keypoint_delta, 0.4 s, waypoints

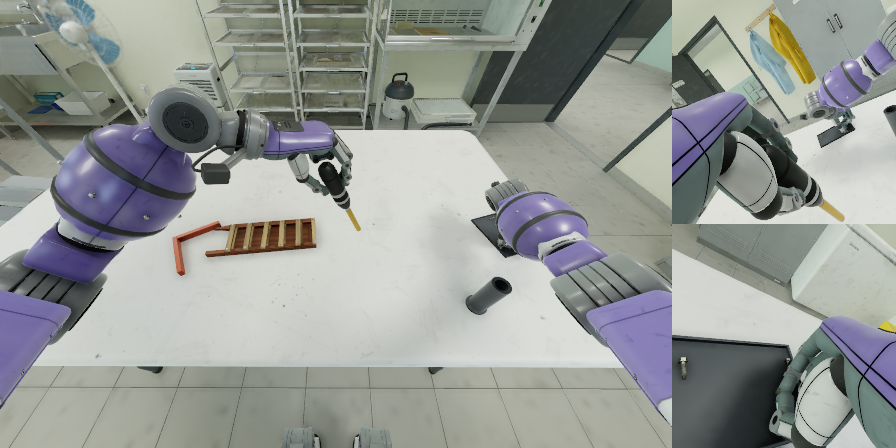R 509 550 365, 3 100 0, 94 -3 -33, 0, tips 18 38 105, 20 51 107, 6 44 74, -10 41 66. L -2 254 310, 41 91 11, -84 42 -33, 22, tips 15 -24 124, 24 -62 125, 6 -61 126, -10 -43 56. Base. Head 0 50. Camera 1308, 0 77 64, 100 0 0

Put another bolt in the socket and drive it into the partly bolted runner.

R501502500495501501503501498t501503499i500496499m500500495r500500495 L500499501514494504488507494t501478493i499509497m499512495r500500500 B500500500
